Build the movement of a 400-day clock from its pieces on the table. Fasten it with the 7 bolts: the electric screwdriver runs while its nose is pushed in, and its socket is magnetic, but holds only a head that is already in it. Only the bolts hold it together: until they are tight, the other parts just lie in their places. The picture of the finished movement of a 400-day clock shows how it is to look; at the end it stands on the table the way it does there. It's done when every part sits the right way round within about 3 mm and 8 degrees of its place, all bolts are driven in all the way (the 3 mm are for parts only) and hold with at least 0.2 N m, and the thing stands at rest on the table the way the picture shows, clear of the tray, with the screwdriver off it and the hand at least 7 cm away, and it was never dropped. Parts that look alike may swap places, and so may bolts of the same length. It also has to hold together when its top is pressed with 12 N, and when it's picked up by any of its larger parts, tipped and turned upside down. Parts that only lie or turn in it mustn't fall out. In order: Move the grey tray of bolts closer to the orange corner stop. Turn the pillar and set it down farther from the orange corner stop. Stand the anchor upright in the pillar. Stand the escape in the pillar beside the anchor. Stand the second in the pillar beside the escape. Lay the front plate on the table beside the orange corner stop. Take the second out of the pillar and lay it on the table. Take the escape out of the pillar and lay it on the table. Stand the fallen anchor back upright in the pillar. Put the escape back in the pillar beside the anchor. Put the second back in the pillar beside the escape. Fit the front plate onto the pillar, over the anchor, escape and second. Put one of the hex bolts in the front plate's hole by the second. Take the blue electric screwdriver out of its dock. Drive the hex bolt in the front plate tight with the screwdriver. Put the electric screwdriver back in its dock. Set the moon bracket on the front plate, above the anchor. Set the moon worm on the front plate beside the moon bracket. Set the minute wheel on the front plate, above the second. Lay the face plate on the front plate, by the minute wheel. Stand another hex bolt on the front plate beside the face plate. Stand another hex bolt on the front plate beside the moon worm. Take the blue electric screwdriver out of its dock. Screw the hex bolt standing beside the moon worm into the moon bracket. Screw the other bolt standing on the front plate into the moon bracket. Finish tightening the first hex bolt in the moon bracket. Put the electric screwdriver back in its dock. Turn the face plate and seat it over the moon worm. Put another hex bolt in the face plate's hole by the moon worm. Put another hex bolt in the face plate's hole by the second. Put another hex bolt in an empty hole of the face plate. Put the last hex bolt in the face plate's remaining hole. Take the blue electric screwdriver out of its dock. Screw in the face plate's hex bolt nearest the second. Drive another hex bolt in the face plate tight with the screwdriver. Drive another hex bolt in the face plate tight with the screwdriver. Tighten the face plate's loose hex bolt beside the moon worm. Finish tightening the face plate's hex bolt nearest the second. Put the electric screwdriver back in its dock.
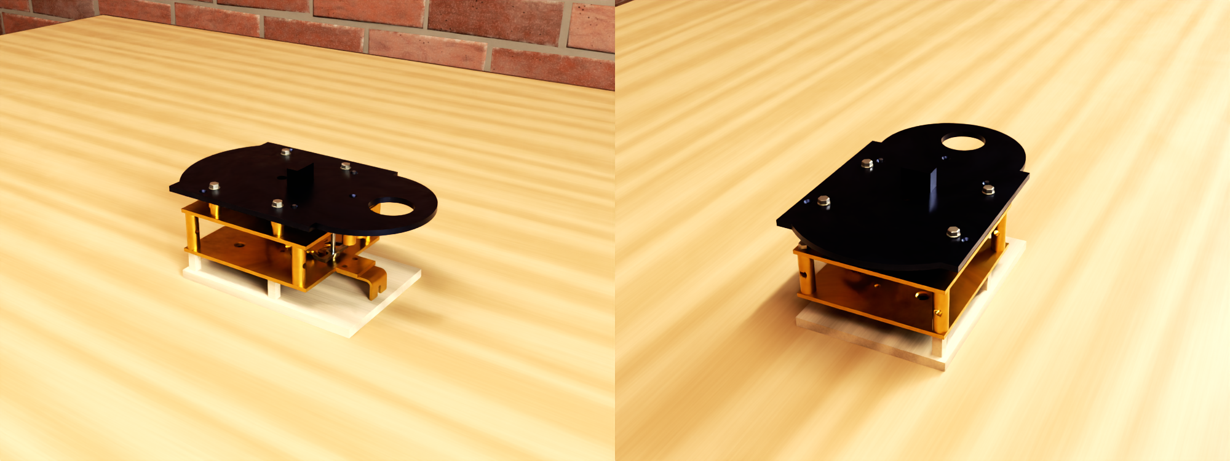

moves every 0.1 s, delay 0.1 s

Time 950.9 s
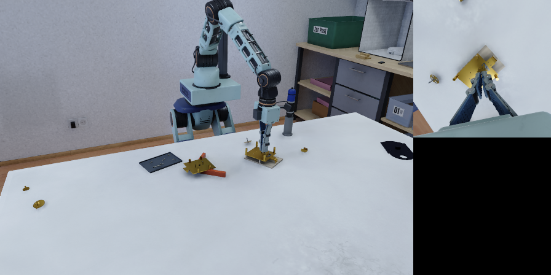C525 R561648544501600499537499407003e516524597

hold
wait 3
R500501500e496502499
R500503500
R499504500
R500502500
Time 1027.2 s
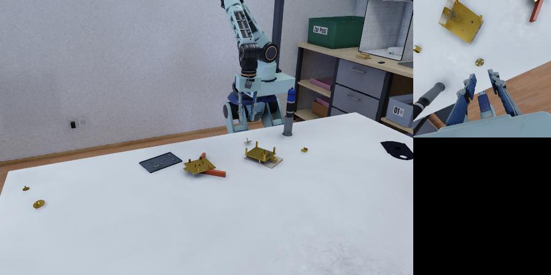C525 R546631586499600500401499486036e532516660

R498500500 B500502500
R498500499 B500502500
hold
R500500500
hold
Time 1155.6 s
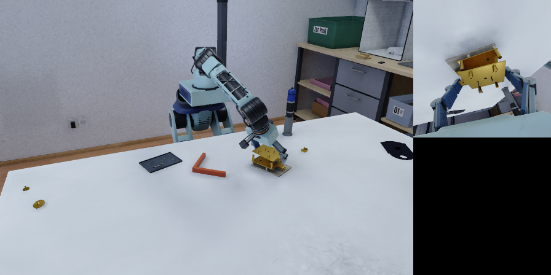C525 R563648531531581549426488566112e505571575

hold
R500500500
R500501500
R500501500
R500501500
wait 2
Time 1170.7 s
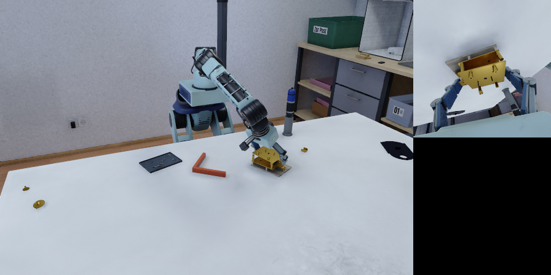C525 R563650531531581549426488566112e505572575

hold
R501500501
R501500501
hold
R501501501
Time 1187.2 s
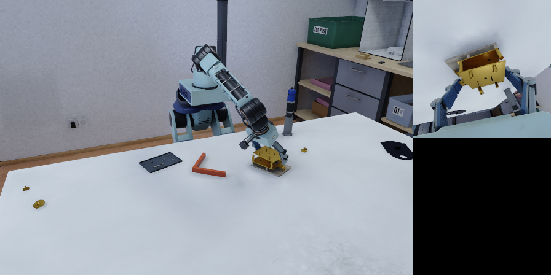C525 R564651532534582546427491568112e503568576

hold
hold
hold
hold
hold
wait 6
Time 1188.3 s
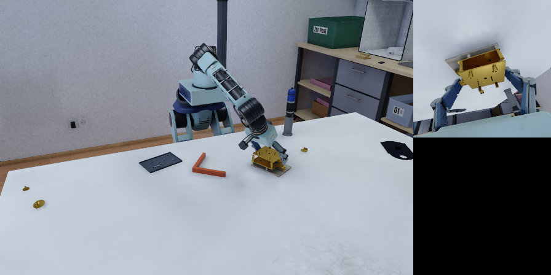C525 R564651532535582545427494568112e501567576

hold
hold
hold
hold
hold
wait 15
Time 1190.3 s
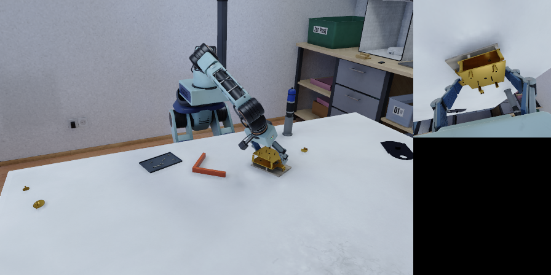C525 R564651532535582545427494568112e501567576

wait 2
R500500500501500501500
R500500500501499502500
R500500500502499502500
hold
R500500500501500502500
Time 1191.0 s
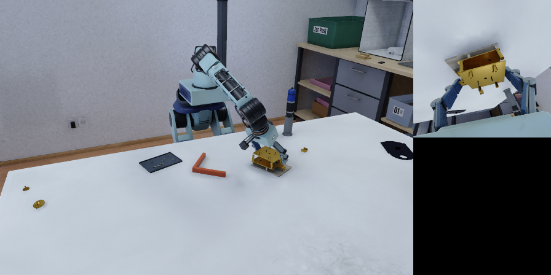C525 R564651532533582547427491568112e503568575

R500500500501499502500
hold
hold
hold
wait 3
Re503498500
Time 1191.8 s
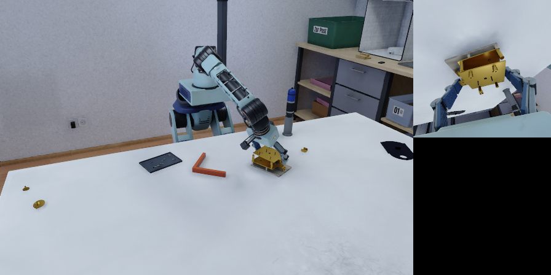C525 R564650532532582548426490567112e505569575

hold
hold
hold
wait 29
R499500500500499500500
hold
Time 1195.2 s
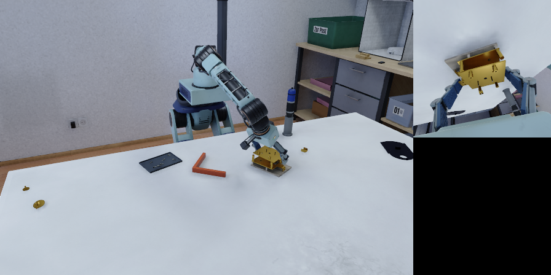C525 R564650532532582548426490567112e505569575

hold
hold
hold
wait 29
R500500500500501500500
R500500501500502500500
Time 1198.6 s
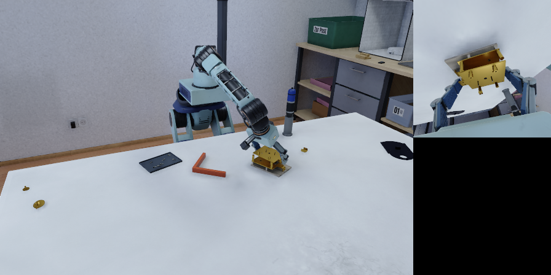C525 R563650532532582548426490566112e505569575

R500500501500502500500
hold
hold
hold
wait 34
R500500500500501501500
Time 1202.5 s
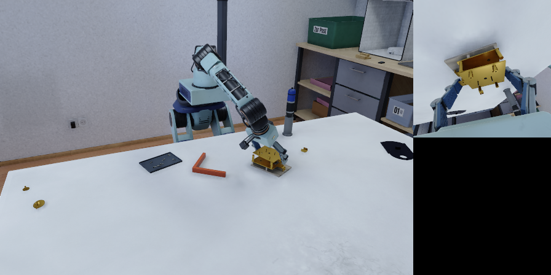C525 R564650532533582547427490568112e504567576

hold
hold
hold
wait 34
R500500500500500500500
R500501500498500498500
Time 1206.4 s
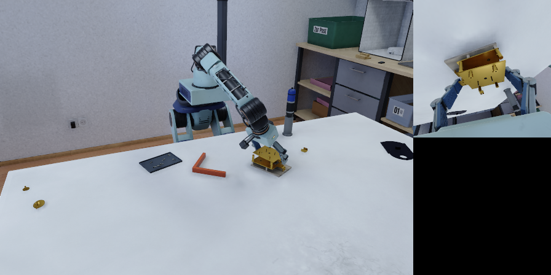C525 R564650532533582547428490568112e504567576

R500501500497500498500
hold
R500500500500500499500
hold
hold
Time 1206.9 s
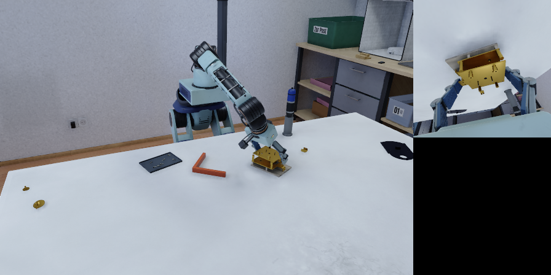C525 R564651532535583544428494569112e501565576

hold
hold
hold
hold
hold
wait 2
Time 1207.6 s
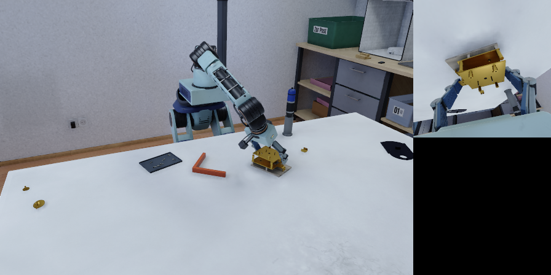C525 R564651532535582544428494569112e501565576

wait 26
R500500500501500501500
R500500500501499502500
hold
R500500500501499501500
R500500500502500501500
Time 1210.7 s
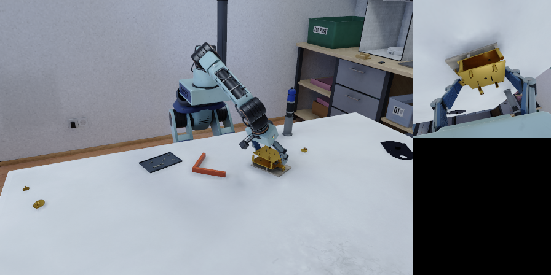C525 R564651532533583545427492568112e503566576

R500500500502500502500
R500500500
R500500500501499501500
hold
hold
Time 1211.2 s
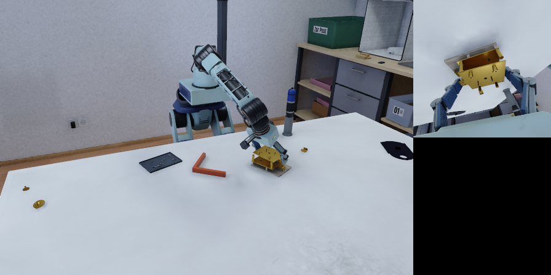C525 R564650532531582548427489567112e505568575

hold
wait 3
Re505496501
hold
hold
hold
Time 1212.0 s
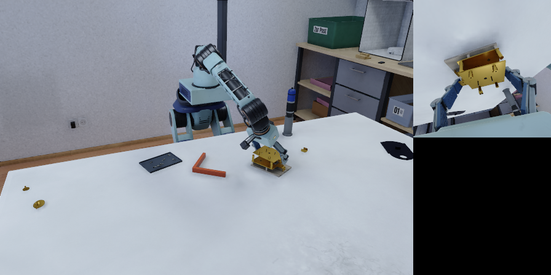C525 R564650532531582548426489567112e506567576

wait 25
R500500500500501500500
R500500500500502500500
hold
hold
hold
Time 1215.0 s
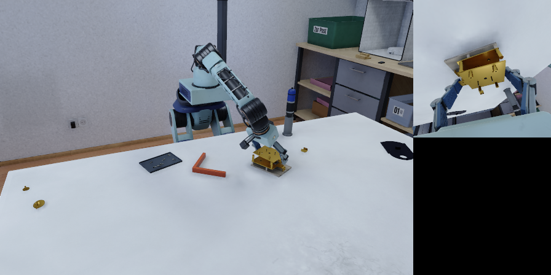C525 R564650532532582547428489568112e505566576

hold
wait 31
R499500500
hold
hold
hold
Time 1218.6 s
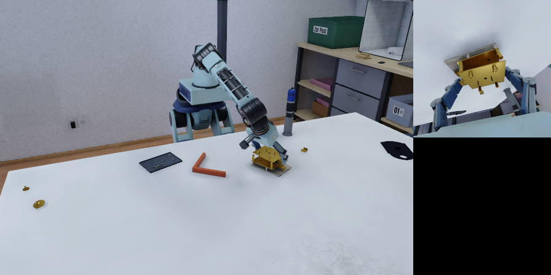C525 R563650532532582547428489568112e505566576

hold
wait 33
R500500500499500499500
R500501501498500497500
R500501501498500497500
R500500500
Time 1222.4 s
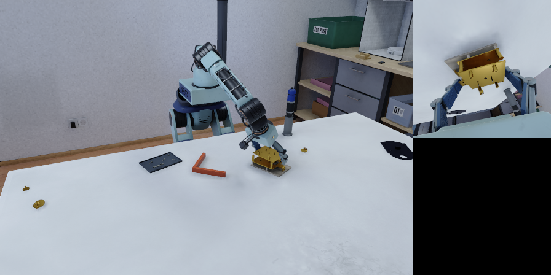C525 R563651532534582546427492568112e503565576

hold
hold
hold
hold
hold
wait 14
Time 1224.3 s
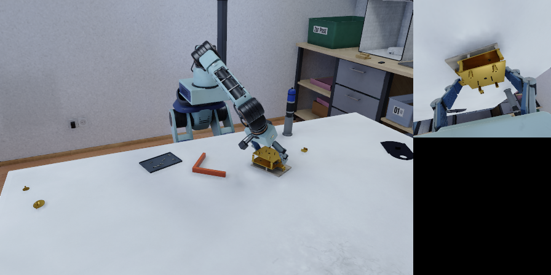C525 R564651532535582545427494568112e502565576

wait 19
R500500500501500501500
R500500500501499502500
R500500500501499502500
hold
R500500500502500501500
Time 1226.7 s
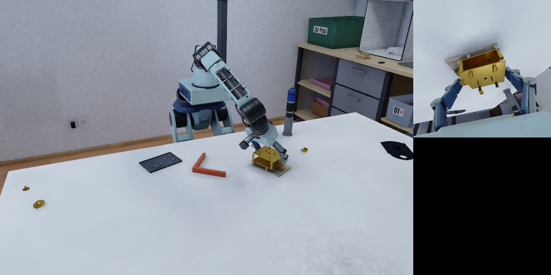C525 R564651532533582546427492568112e504566576

hold
R500500500501499501500
hold
hold
hold
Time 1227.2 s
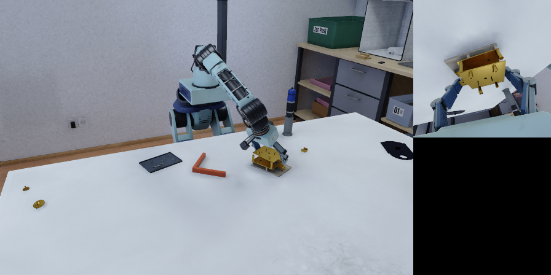C525 R563650532532582548426490567112e506567576

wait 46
R501500500500500501500
hold
hold
hold
hold
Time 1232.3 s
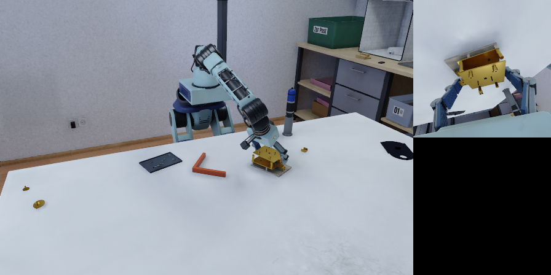C525 R564650532531582548426489567112e506567576

hold
hold
hold
hold
hold
hold
hold
hold
hold
hold
hold
hold
hold
hold
hold
hold
hold
hold
hold
hold
hold
hold
hold
hold
hold
hold
hold
hold
R499500499500499500500
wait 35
R500501500499500498500
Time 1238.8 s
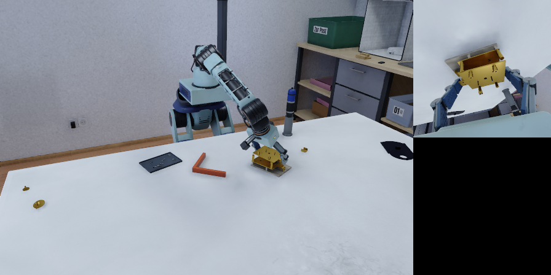C525 R563650532531582548426489566112e507568576

R500501500497500497500
R500501500498500498500
hold
hold
hold
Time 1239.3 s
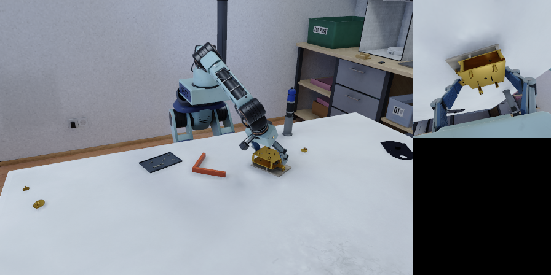C525 R563651532534582546425494566112e504566576

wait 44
R499500500
hold
R499500499
R499500499500501500500
R499500499
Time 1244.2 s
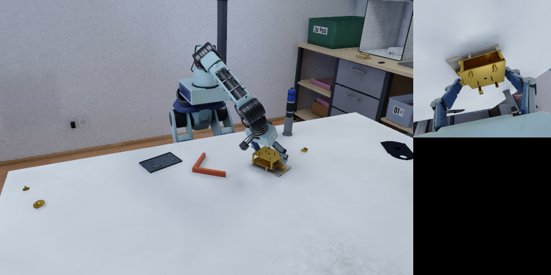C525 R563651532534582546425494566112e504566576

hold
R499499500501500500500
hold
R500500500
hold
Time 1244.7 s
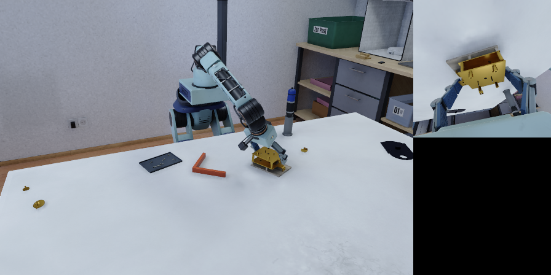C525 R563651531534582546426493567112e503566576

hold
hold
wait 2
Re505496501
hold
hold
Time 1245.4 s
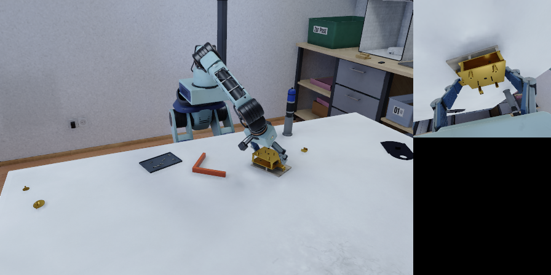C525 R563651531535582546426494567112e504565576

hold
hold
hold
hold
hold
hold
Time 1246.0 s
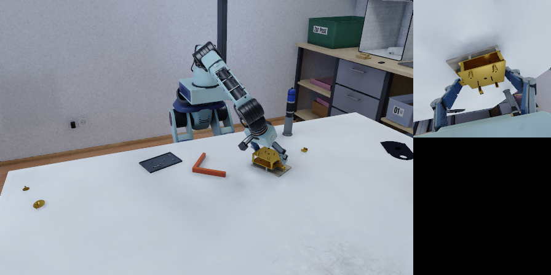C525 R563651531534582546426494567112e505565576

hold
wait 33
R499500500
hold
R499500500501501501500
R499500499
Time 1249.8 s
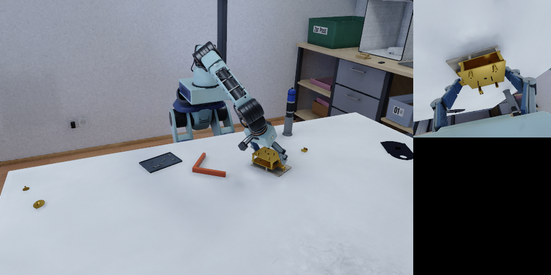C525 R563651531534582546426494567112e505565576

R498500499
hold
hold
hold
hold
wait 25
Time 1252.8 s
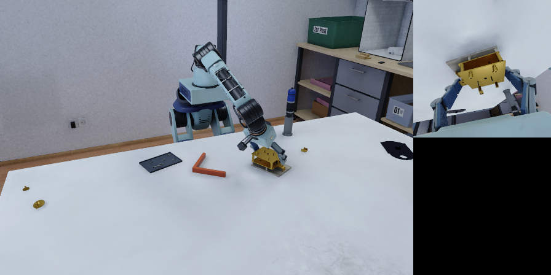C525 R562651531534582546427493567112e505565576

hold
hold
hold
hold
hold
hold
hold
hold
hold
hold
hold
hold
hold
R500501500500499501500
R500501500499499501500
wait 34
R500501500499500500500
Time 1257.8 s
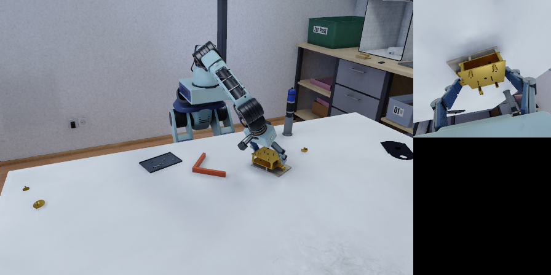C525 R562651531534582546426493567112e505565576

R500501500498500499500
R500501500499500499500
hold
hold
hold
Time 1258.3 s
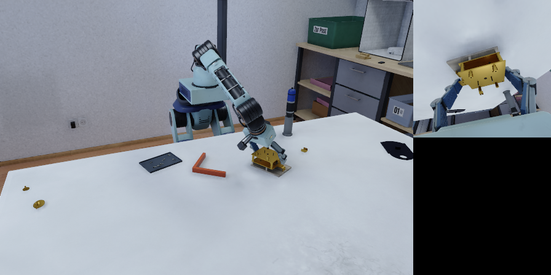C525 R562651531535582545426495567112e503564576

hold
hold
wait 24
R500501500
hold
hold
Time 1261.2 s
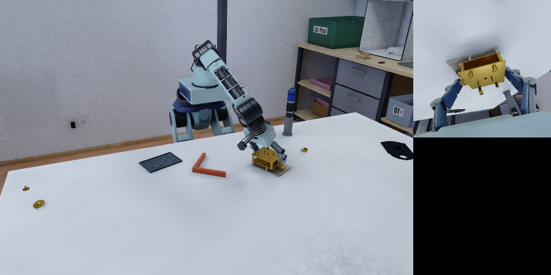C525 R562651531535582545426495567112e503564576

hold
hold
R500501500499500500500
R500500500499500499500
hold
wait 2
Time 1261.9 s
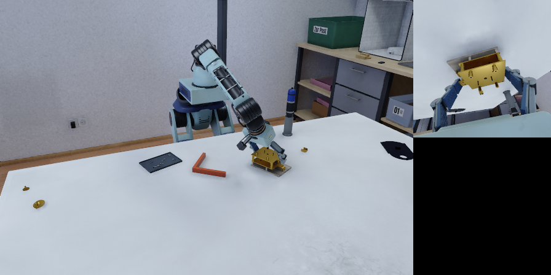C525 R562651531536582544426496567112e503563576

hold
hold
hold
hold
hold
hold
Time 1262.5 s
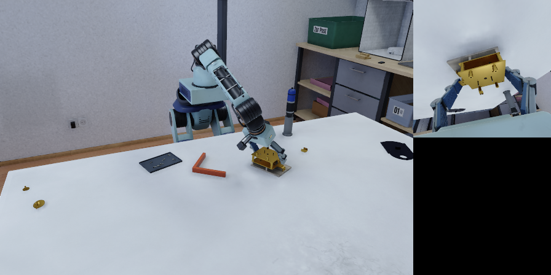C525 R562651531536582544426496567112e503563576

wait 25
R500500500500500501500
hold
R501499500501500501500
R500500500501500501500
R500500500501500502500
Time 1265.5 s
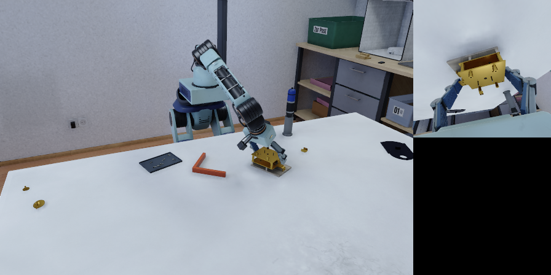C525 R562651531535583544426495567112e504564576

hold
hold
R500500500501500500500
hold
hold
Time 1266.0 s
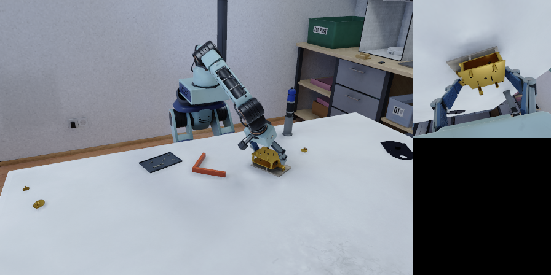C525 R562651531533583545426493567112e505565576

hold
hold
Re503498501
hold
hold
hold
